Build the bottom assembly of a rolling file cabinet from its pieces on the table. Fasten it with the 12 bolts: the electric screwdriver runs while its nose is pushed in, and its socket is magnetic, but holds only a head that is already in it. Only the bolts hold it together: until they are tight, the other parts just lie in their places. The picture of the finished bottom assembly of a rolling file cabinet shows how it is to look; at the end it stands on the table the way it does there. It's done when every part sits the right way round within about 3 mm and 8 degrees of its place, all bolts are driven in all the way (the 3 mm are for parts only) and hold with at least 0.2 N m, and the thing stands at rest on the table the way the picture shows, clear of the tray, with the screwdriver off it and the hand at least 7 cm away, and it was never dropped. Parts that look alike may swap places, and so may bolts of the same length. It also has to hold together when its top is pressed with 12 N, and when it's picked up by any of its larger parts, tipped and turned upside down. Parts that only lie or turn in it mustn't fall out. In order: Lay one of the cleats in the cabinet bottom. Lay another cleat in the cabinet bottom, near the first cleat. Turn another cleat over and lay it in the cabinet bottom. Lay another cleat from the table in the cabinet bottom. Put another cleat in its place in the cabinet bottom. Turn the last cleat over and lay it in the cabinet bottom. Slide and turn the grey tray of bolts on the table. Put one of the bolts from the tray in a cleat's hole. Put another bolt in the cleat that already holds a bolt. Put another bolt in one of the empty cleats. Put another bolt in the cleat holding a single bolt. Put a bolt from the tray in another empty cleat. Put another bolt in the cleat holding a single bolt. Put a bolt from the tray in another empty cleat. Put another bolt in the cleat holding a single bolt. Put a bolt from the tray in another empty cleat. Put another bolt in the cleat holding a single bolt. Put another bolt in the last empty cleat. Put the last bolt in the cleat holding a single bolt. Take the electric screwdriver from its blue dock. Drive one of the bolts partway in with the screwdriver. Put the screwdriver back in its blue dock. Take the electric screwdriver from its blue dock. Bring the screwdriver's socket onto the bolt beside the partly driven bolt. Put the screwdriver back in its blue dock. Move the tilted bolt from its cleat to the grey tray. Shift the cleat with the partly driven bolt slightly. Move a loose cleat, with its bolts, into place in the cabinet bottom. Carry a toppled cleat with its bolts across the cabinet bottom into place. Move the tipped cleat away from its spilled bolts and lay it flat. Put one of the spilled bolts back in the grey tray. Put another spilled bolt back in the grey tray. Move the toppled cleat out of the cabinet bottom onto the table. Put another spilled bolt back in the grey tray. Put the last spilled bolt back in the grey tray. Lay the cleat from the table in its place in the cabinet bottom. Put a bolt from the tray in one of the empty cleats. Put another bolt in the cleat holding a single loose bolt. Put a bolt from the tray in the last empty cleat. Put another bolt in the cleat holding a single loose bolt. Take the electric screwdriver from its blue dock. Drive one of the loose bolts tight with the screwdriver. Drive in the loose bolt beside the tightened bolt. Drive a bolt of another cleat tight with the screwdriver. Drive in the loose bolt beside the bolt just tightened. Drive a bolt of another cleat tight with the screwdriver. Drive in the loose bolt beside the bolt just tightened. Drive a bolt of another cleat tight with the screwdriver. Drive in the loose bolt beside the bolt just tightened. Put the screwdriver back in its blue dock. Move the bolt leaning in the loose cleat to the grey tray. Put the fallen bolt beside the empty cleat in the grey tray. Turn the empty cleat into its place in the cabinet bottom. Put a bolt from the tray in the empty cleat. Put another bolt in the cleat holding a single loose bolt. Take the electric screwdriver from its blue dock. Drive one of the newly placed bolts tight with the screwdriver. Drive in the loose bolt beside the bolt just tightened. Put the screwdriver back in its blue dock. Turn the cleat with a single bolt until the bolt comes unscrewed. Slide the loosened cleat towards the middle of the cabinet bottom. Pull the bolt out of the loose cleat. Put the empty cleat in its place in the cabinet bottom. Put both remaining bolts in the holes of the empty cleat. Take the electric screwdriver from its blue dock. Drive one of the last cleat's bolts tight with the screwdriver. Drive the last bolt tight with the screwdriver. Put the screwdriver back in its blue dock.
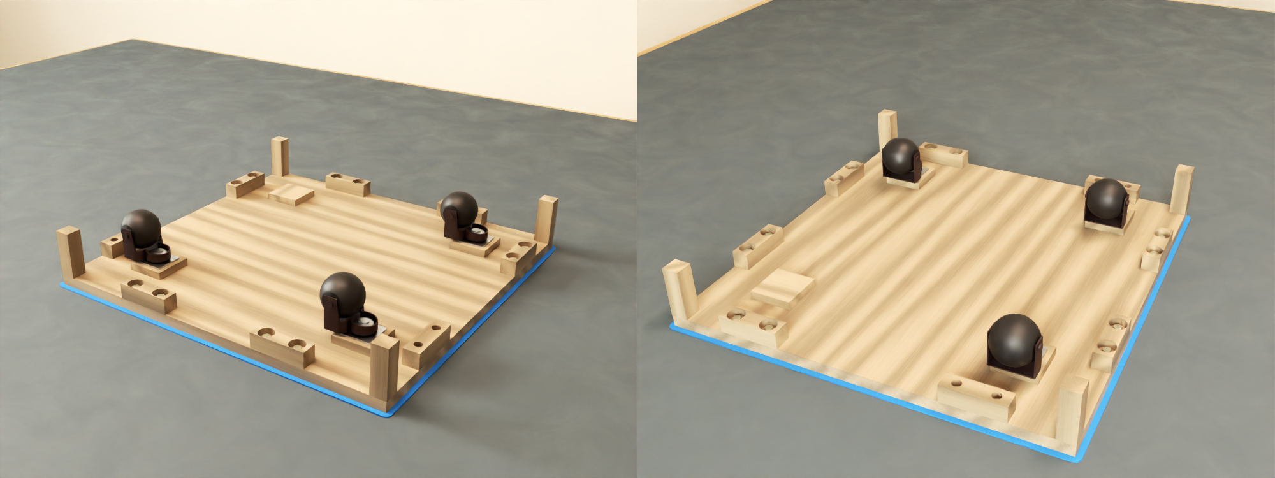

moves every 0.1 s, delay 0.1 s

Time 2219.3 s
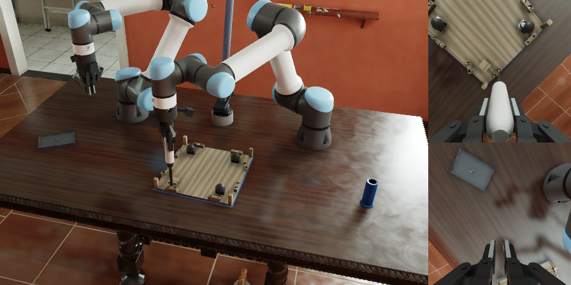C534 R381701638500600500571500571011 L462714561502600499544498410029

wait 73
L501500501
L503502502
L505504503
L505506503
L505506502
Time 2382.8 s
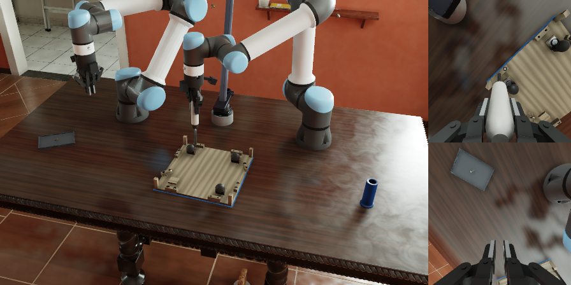C534 R381701638500600500571500571011 L482721635499600499545499411029

L501506500
hold
hold
hold
hold
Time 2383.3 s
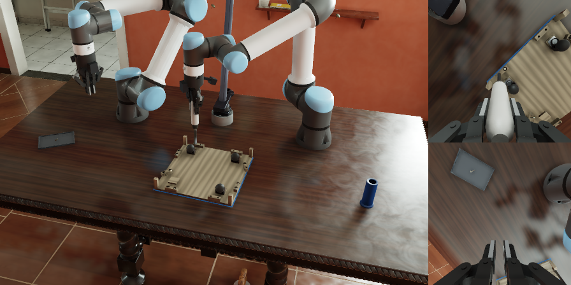C534 R381701638500600500571500571011 L482721634500600499545499410029

hold
hold
hold
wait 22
L501502500
L501497500
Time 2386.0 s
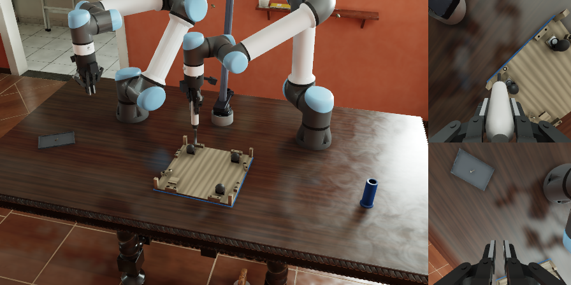C534 R381701638500600500571500571011 L482721634499600499545499410029

L501492500
L502489500
L504487498
L505489496
L507492493
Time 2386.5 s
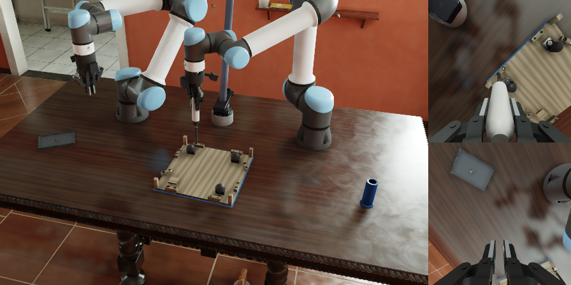C534 R381701638500600500571500571011 L484716634500600499545499410029

L508495491
L505497494
L502499498
L500499500
hold
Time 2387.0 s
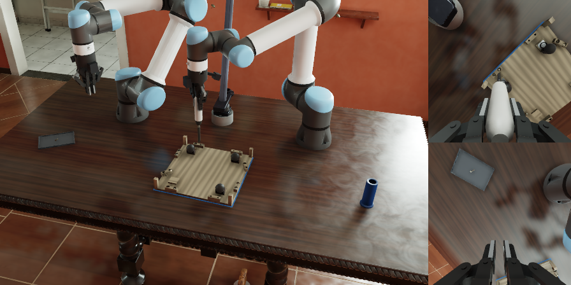C534 R381701638500600500571500571011 L486714631500600499545499410029

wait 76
L502501501
L505503503
L506503504
L506503503
L504502501
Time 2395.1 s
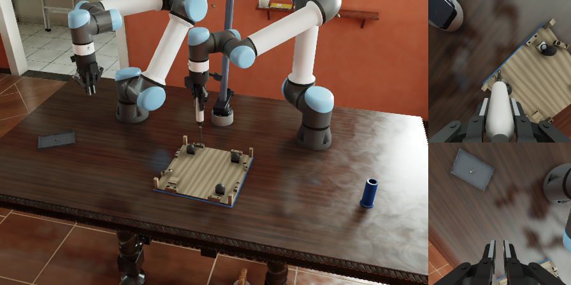C534 R381701638500600500571500571011 L487716632500600499545499410029

L501501500
L500502500
L500502500
L501502500
L501502500
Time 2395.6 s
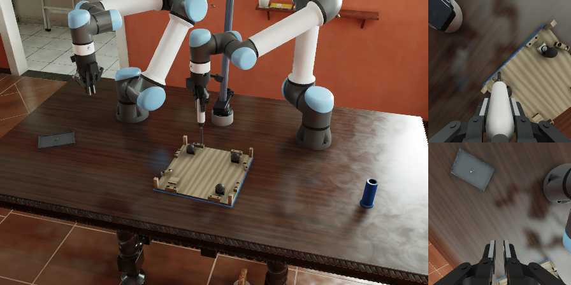C534 R381701638500600500571500571011 L488717633500600499545499410029

L500501500
L499500499
L499500499
hold
hold
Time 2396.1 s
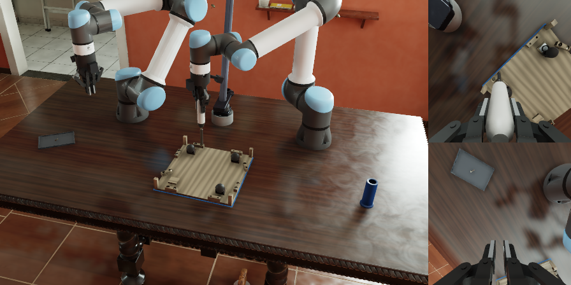C534 R381701638500600500571500571011 L488718632500600499545499410029

hold
hold
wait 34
L500502500
L500507500
L500509500
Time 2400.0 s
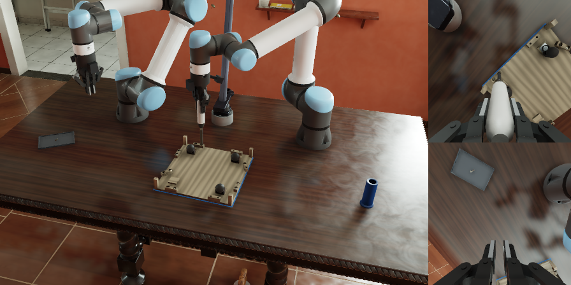C534 R381701638500600500571500571011 L488719632500600499545499410029

L500508500
L501506500
hold
L501505501
L501505501
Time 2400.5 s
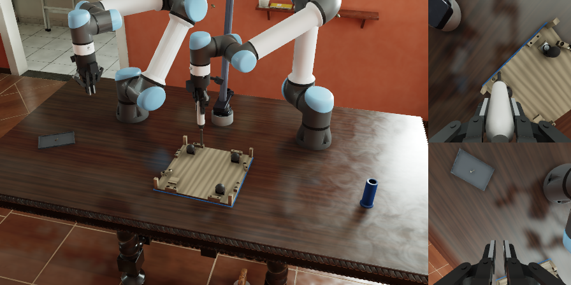C534 R381701638500600500571500571011 L488720632499600499545499410029

L501506501
hold
L502506500
L502506500
hold
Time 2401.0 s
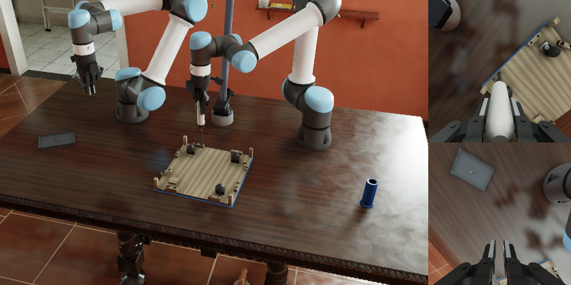C534 R381701638500600500571500571011 L488720632499600499545499410029

L501507501
hold
hold
hold
hold
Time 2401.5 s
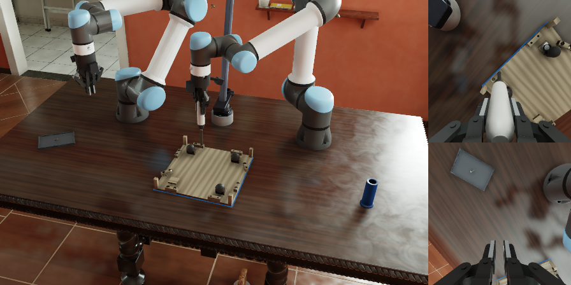C534 R381701638500600500571500571011 L488720632499600498545499410029

hold
hold
hold
hold
hold
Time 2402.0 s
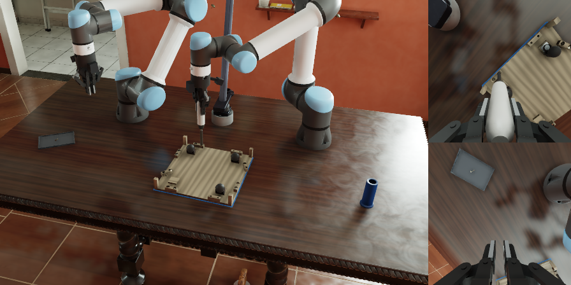C534 R381701638500600500571500571011 L488720632499600498545499410029

hold
hold
hold
L501506500
hold
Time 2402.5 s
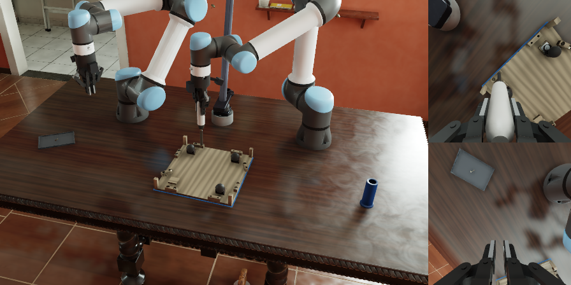C534 R381701638500600500571500571011 L488720632499600499545499410029

L501506501
hold
L501506501
hold
L501506500
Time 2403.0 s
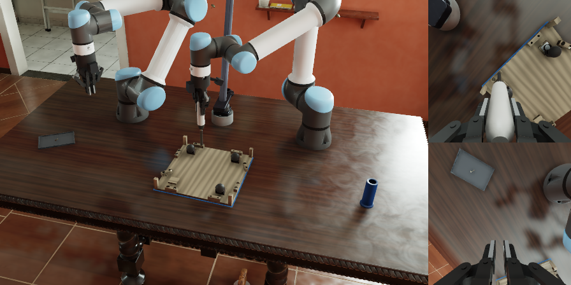C534 R381701638500600500571500571011 L488721632499600498545499410029

hold
L502507501
hold
hold
L501506500
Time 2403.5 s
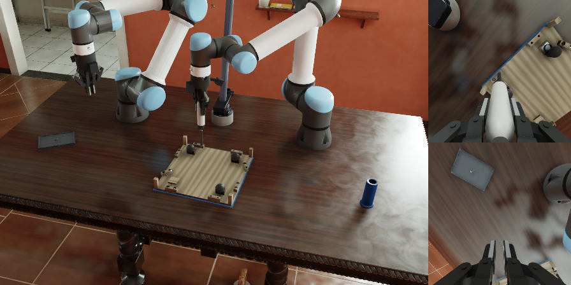C534 R381701638500600500571500571011 L488721632499600498545499410029

hold
hold
L501507501
hold
hold
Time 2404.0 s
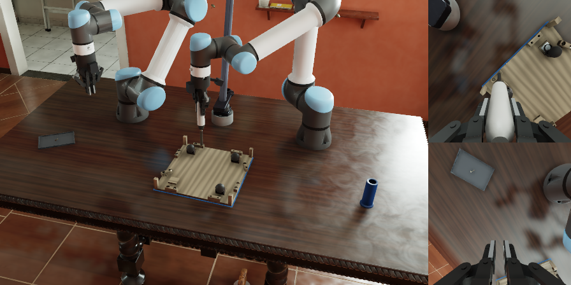C534 R381701638500600500571500571011 L488721632499600499545499410029

hold
hold
hold
hold
hold
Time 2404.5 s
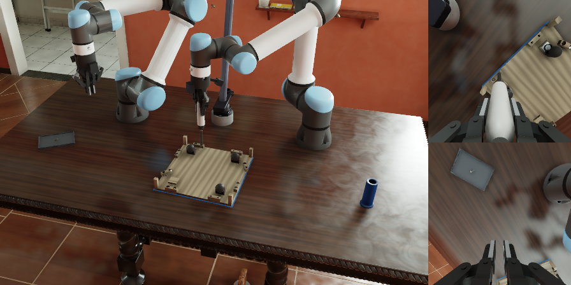C534 R381701638500600500571500571011 L488721632499600498545499410029

L501506500
hold
L502507501
hold
hold
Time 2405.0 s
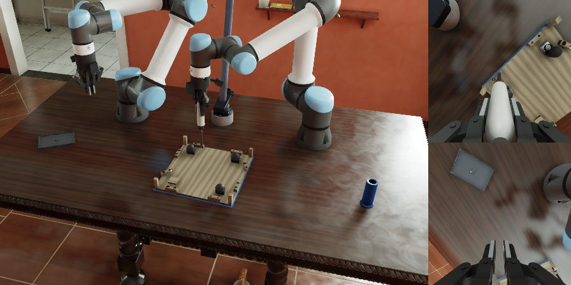C534 R381701638500600500571500571011 L488721632499600498545499411029

L501506500
hold
L501507501
hold
hold
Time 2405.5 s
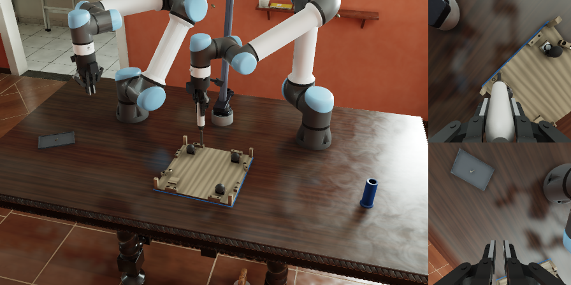C534 R381701638500600500571500571011 L488721632499600498545499411029

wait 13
L502506500
L502503501
L501498501
L501493500
L501490500
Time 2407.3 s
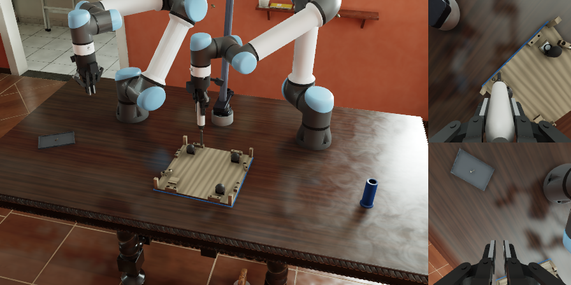C534 R381701638500600500571500571011 L488720632499600498545499410029

L499487499
L496488498500500499500
L493492497
L491495496
L494498497
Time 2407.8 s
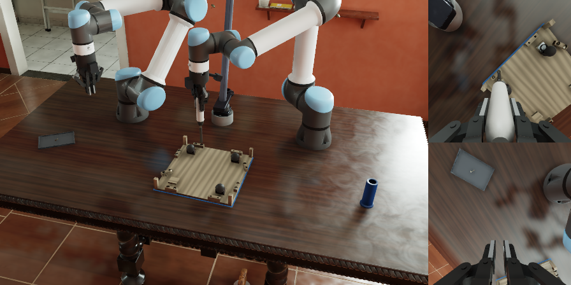C534 R381701638500600500571500571011 L486715631500600499545499410029

hold
hold
hold
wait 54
L503497498
L508494496
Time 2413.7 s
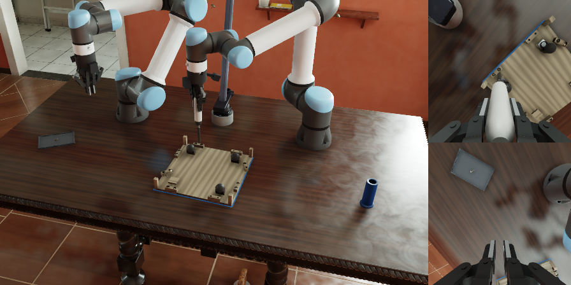C534 R381701638500600500571500571011 L486715631500600499545499410029

L517491491
L525488485
L533483481
L539481479
L543482478
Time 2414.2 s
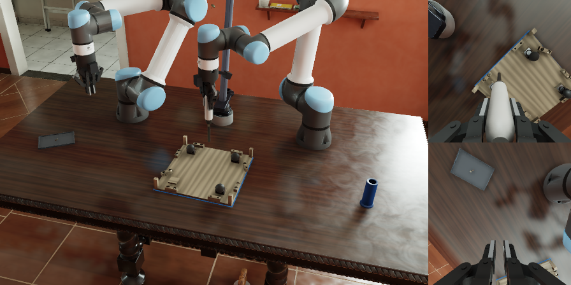C534 R381701638500600500571500571011 L501708622499600499544500410029

L543485478
L545487476
L545489475
L545491475
L546492476
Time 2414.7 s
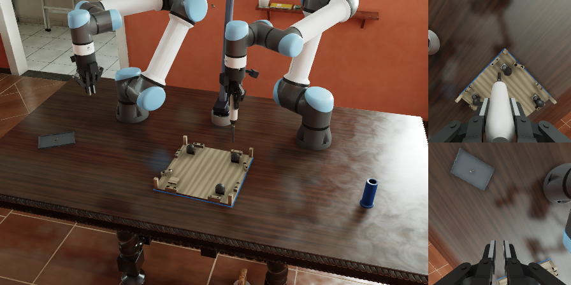C534 R381701638500600500571500571011 L524702610499600499544500410029

L546491476
L547491475
L546491474
L546491473
L545491474
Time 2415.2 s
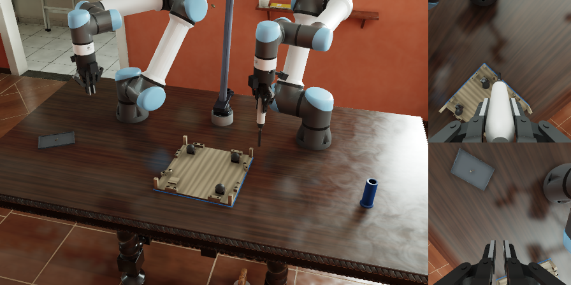C534 R381701638500600500571500571011 L546698598499600499544500410029

L545491474
L545492475
L544492475500500500500
L544493475
L546494475
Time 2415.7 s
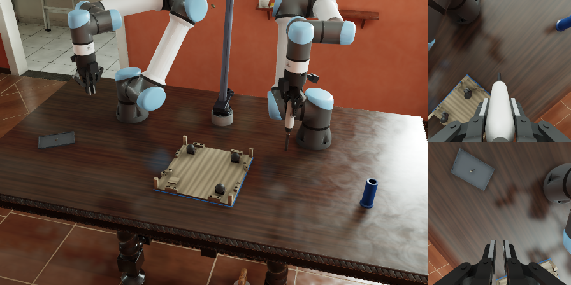C534 R381701638500600499571500571011 L572693583498600500544501410029

L547495474
L547494473
L546494473
L546494473
L545495473
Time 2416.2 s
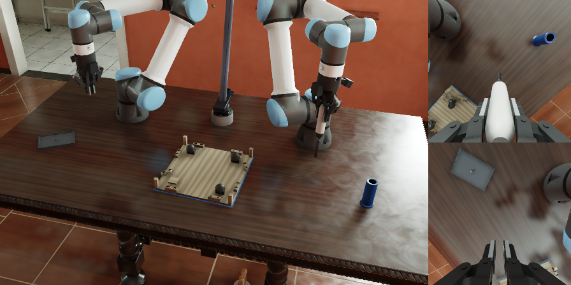C534 R381701638500600499571500571011 L597691569498600500544501410029

L546496473
L545498475
L545499476
L545502476
L544505476
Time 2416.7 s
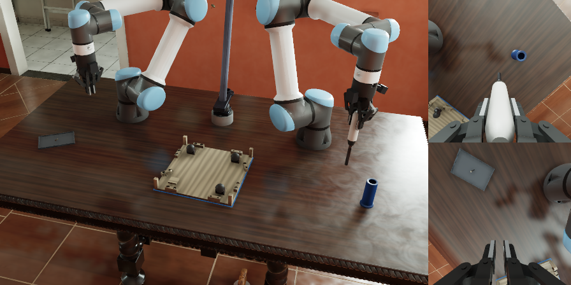C534 R381701638500600499571500571011 L621690555498600500544501410029

L539507478499500500500
L533506482
L524504487
L515502493
L507500497
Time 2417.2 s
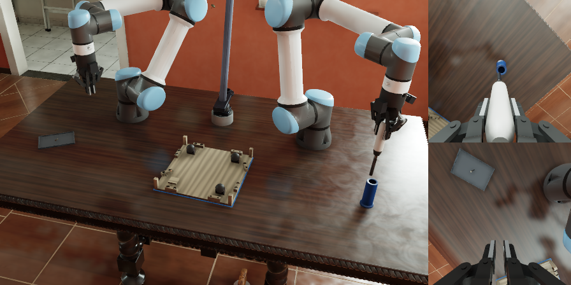C534 R381701638500600500571500571011 L637693547497600499544500410029

L502499499
hold
hold
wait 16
L500500500
L500501500
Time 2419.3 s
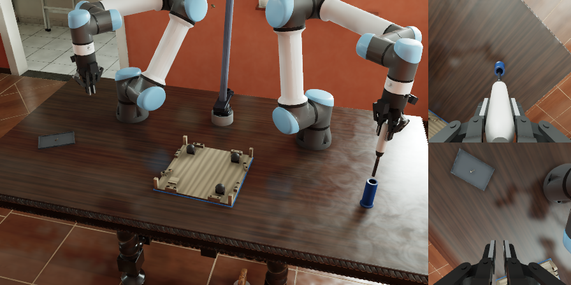C534 R381701638500600500571500571011 L637693547498600499544500410029

L500503499
L500508499
L500512500
L501513500
L501513499
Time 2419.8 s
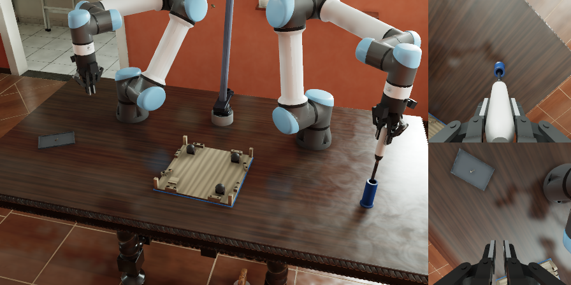C534 R381701638500600500571500571011 L637698546498600499544500410029

L500516499
L500519499
L500524500
L500529500
L500531500
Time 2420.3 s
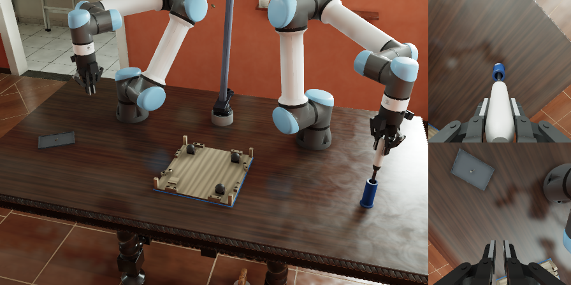C534 R381701638500600500571500571011 L637710546498600499544500410029

L499530501
L499523501
L500515501
L500510501
L500507501
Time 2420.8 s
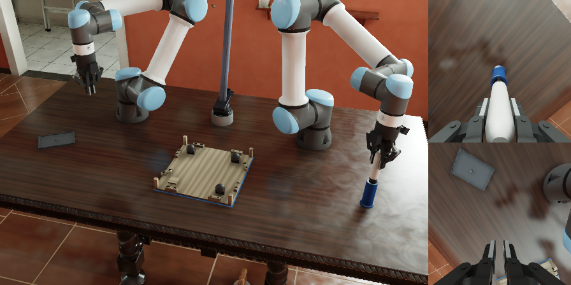C534 R381701638500600500571500571011 L637722546498600499544500410029

L500504501
L500503500
hold
hold
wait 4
L499501500499500500533
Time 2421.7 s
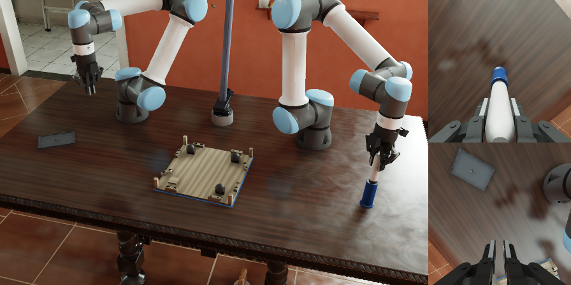C534 R381701638500600500571500571011 L637723547498600500544500410029

hold
hold
hold
L500500500500500500460
L501498500500500500460
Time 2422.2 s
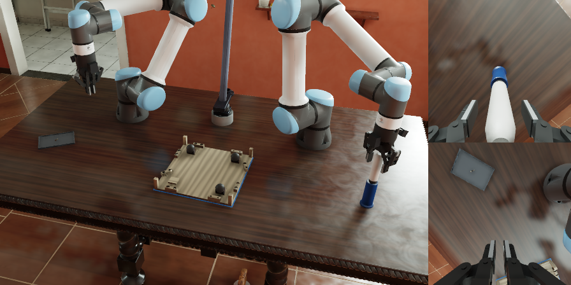C534 R381701638500600500571500571011 L637724547498600499544500410060

L501493500
L501486500500500500531
L500478501
L500470500
L500464499
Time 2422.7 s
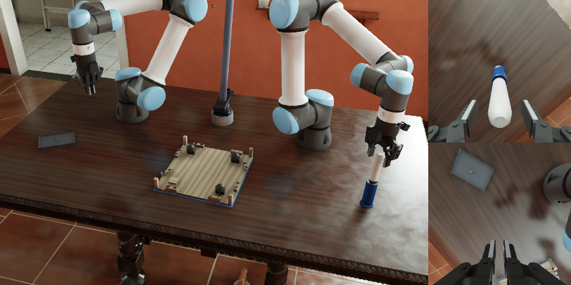C534 R381701638500600500571500571011 L637714547498600498544499410062

L500465498
L500470499
L500479499
L500485499
L500493499
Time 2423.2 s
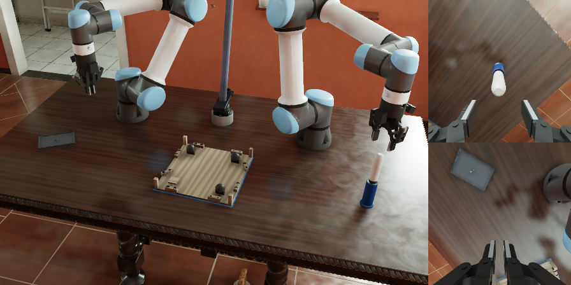C534 R381701638500600500571500571011 L637700546498600499544499410062

L500497500
L500500500
hold
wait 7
R502500499500501500500
R504501497500503500500
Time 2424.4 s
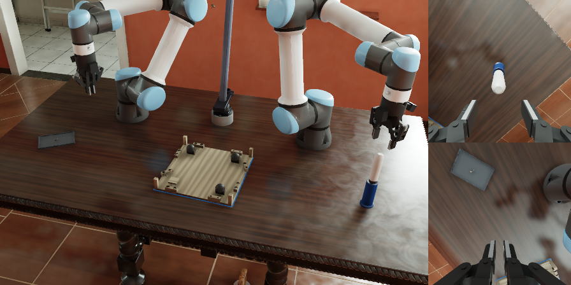C534 R382701638500600500571500570011 L637700546498600499544500410062

R509504494500505500500
R514507491500509500500
R520508487500513500500
R524510483500516500500
R527512481500517500500
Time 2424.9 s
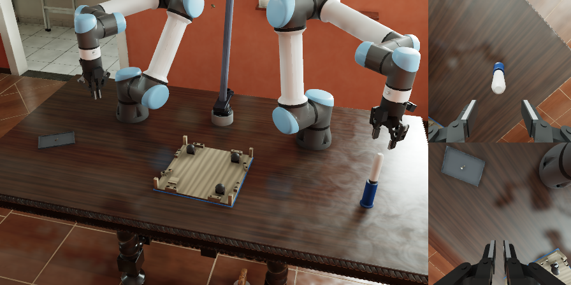C534 R390705632500600500584500555011 L637700546498600499544500410062

R529513481499518500500
R529513481499519500519
R529514480499519499500
R529516480499519499500
R528517480499519500500
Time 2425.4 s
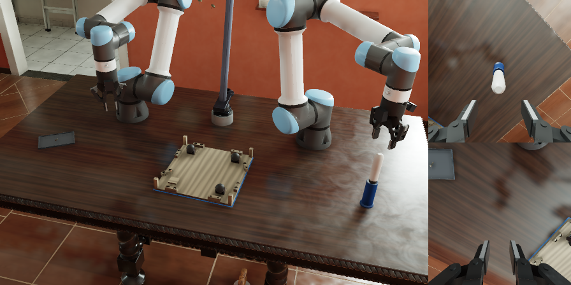C534 R406713621500600500597500523030 L637700546498600499544500410062

R527517481499518500500
R527517481499518499500
R527518480499519499500
R527518481499519499500
R527519482499519499500
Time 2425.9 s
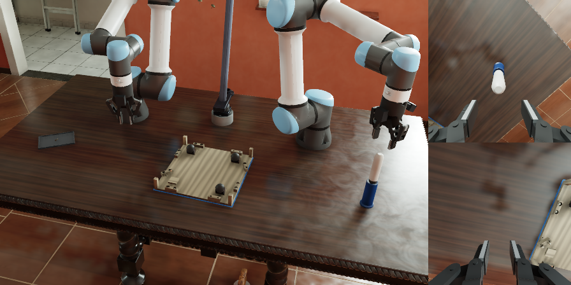C534 R421722611500600500599501488030 L637700546498600499544500410062

R527520483499519500500
R527521483499519500500
R526521483499519499500
R525521483499518499500
R525522483499518499500
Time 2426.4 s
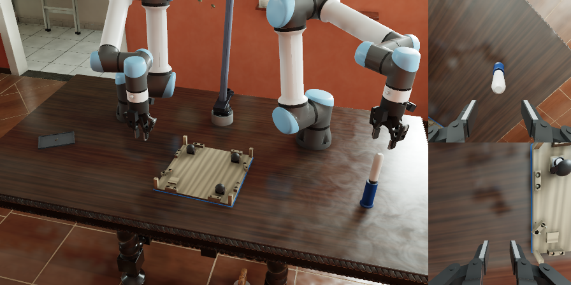C534 R434732603499600500590501457030 L637699546498600499544500410062

R525523483499519499500
R525523482499519499500
R524522482499518499500
R524522482499518499500
R522521483499517499500
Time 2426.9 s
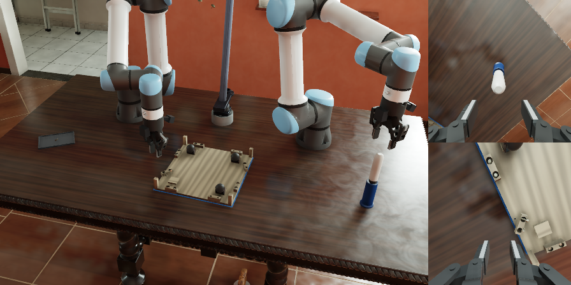C534 R449746592500600500567500426030 L637699546498600499544500410062

R518518485499515500500
R514513489499512500500
R510510493499508499500
R506506495499504499500
hold
